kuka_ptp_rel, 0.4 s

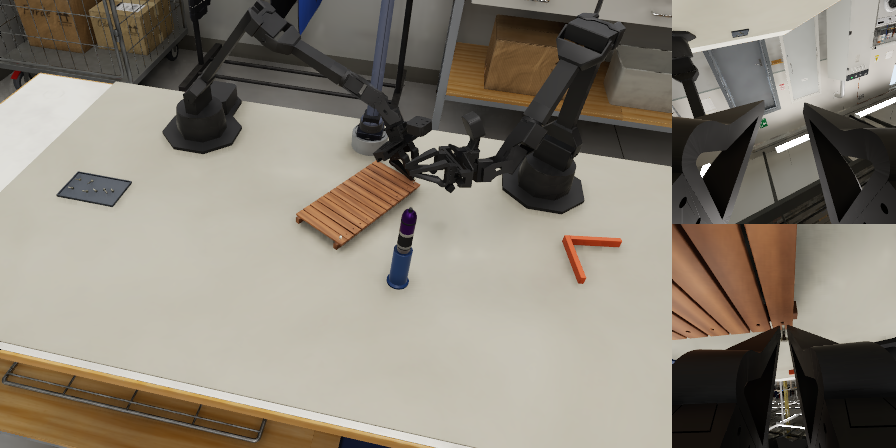R joints 85 36 79 -24 33 -137, 160 134 44, 27 53 -80, -86 51 4, 6. L joints 35 0 141 138 59 10, 333 134 196, 34 -94 1, 91 33 26, 36. Camera 1261 138 887, -72 -12 -69, -21 98 4

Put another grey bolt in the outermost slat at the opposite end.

R: PTP_REL {A1 -0.14, A2 0.09, A3 0.53, A4 -0.05, A5 -0.65, A6 -0.01}
R: GRIP(1.8)
